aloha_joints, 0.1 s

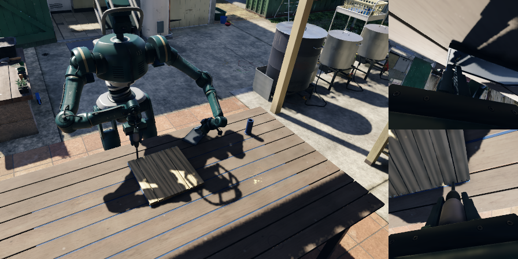R joints 57 32 -74 115 63 -99 80, 371 -90 141, 1 0 -100, -6 -100 0, 34. L joints 37 48 -60 67 92 -108 43, 303 341 20, -72 -27 -64, 45 -88 -13, 6. Torso joints 440. Base. Camera 1442 -494 1104, -64 46 -61, 54 84 6
[0.642, 0.845, -1.053, 1.163, 1.605, -1.880, 0.754, 0.05, 0.995, 0.552, -1.287, 2.000, 1.101, -1.730, 1.402, 0.31, 0.440, 0.000, 0.000, 0.000]

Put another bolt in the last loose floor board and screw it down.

[0.644, 0.845, -1.053, 1.164, 1.606, -1.883, 0.756, 0.00, 0.988, 0.556, -1.292, 1.994, 1.094, -1.719, 1.397, 0.22, 0.440, 0.000, 0.000, 0.000]
